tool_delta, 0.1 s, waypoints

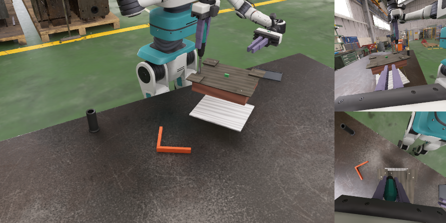R 134 482 1112, -7 100 -1, 61 5 79, 27. L 392 579 1276, -69 14 -71, -72 0 69, 13. Base. Camera 802, 0 59 81, 100 0 0

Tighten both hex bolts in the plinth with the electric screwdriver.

R500500498499501425473 L499501500500500500500 B500500500
